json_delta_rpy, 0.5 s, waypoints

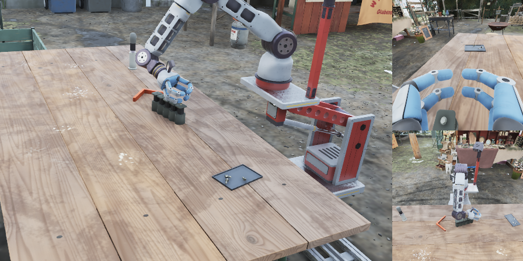R 805 128 897, -33 86 -38, 94 35 -3, 14, tips 18 -15 130, 18 15 130, -18 15 130, -18 -15 130. Base. Camera 1531 1578 1544, -43 -79 -44, -89 44 7

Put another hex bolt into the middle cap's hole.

{"arm": {"position": {"x": 0.1, "y": 104.6, "z": -12.4}, "rotation": {"roll": -14.0, "pitch": -5.8, "yaw": 29.8}, "grip": 0.12, "thumb": {"thumb_x": 0.0, "thumb_y": -0.3, "thumb_z": 0.1}, "index": {"index_x": 0.0, "index_y": 0.7, "index_z": 0.2}, "middle": {"middle_x": 0.0, "middle_y": 0.6, "middle_z": 0.2}, "ring": {"ring_x": 0.0, "ring_y": -0.6, "ring_z": 0.2}}}
